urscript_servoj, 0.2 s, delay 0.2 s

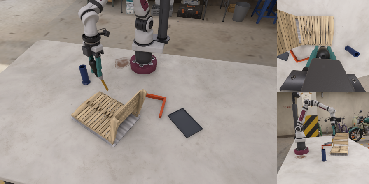R joints 21 17 99 -18 69 -12, 379 -138 226, 8 -2 -100, -47 -88 -2, 31. Camera 993 191 765, -69 -16 -70, -22 98 -1
servoj([0.3579, 0.3047, 1.7316, -0.3108, 1.1978, -0.2051])
rq_move(156)

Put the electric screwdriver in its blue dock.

servoj([0.5869, 0.1463, 1.8284, -0.2771, 1.1907, -0.2600])
rq_move(253)
